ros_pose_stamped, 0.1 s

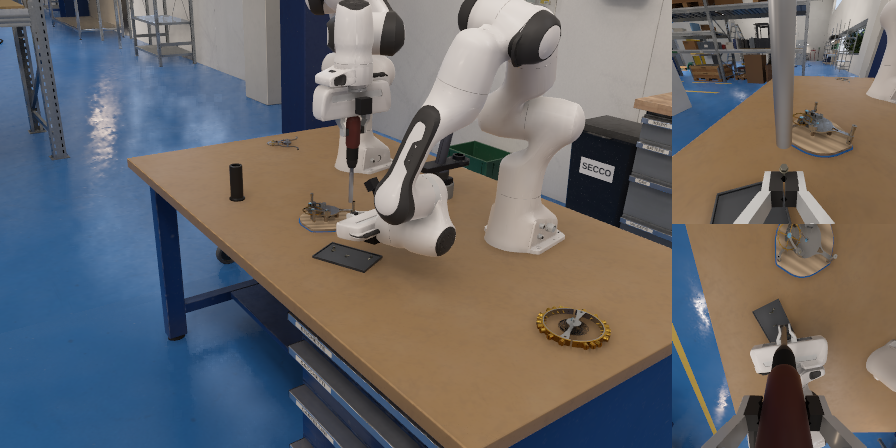R 462 179 318, 0 3 -100, -100 0 0, 35. L 459 191 100, 17 -98 -11, -99 -17 0, 2. Camera 1313 1358 713, -52 -76 -40, -83 56 2
right_pose: {position: {x: 0.4619, y: 0.1791, z: 0.3176}, orientation: {x: -0.707, y: 0.707, z: 0.011, w: 0.008}}
right_gripper: {position: 0.0350}
left_pose: {position: {x: 0.4589, y: 0.1914, z: 0.0996}, orientation: {x: 0.568, y: -0.480, z: 0.512, w: 0.430}}
left_gripper: {position: 0.0017}

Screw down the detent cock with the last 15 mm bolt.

right_pose: {position: {x: 0.4615, y: 0.1779, z: 0.3079}, orientation: {x: -0.707, y: 0.706, z: 0.023, w: 0.019}}
right_gripper: {position: 0.0000}
left_pose: {position: {x: 0.4586, y: 0.1916, z: 0.0996}, orientation: {x: 0.568, y: -0.480, z: 0.512, w: 0.430}}
left_gripper: {position: 0.0000}
